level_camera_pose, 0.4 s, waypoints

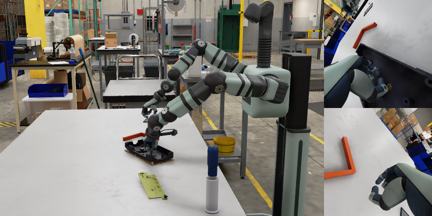R -72 505 2022, 0 100 0, -98 0 20, 0, tips 14 30 90, 15 49 91, 6 37 62, -9 34 55. L -47 580 1647, 0 100 0, 32 0 -95, 1, tips 15 -29 91, 15 -49 91, 6 -37 58, -9 -35 51. Base. Camera 589, 0 22 98, 100 1 0
R482626755500600500402500520000t500500500i500500500m500500500r500500500 L488645662500600500532500405001t500500500i500500500m500500500r500500500 B500500500

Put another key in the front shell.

R484626770500600500402500520000i500500499m500500499 L488644662500600500532500405002t501502501
